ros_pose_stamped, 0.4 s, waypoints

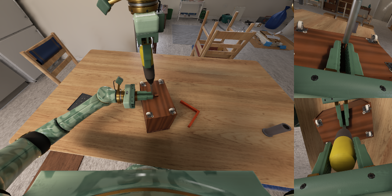R 437 1 384, -1 -5 -100, 99 14 -1, 37. L 439 -16 194, 5 -100 -3, -100 -5 0, 10. Base. Head 0 54. Camera 156 0 563, 59 0 -81, 0 -100 0
right_pose: {position: {x: 0.4365, y: 0.0015, z: 0.3835}, orientation: {x: 0.657, y: 0.753, z: -0.022, w: 0.016}}
right_gripper: {position: 0.0370}
left_pose: {position: {x: 0.4394, y: -0.0157, z: 0.1937}, orientation: {x: 0.520, y: -0.494, z: 0.505, w: 0.480}}
left_gripper: {position: 0.0105}
base: {forward: 0.0000, left: 0.0000, turn_left: 0.000}
head: {pan: 0.000, tilt: 0.941}

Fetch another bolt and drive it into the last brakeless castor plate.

right_pose: {position: {x: 0.4361, y: 0.0015, z: 0.3876}, orientation: {x: 0.658, y: 0.753, z: -0.018, w: 0.014}}
right_gripper: {position: 0.0000}
left_pose: {position: {x: 0.4386, y: -0.0164, z: 0.1924}, orientation: {x: 0.521, y: -0.492, z: 0.505, w: 0.481}}
left_gripper: {position: 0.0100}
head: {pan: 0.000, tilt: 0.939}
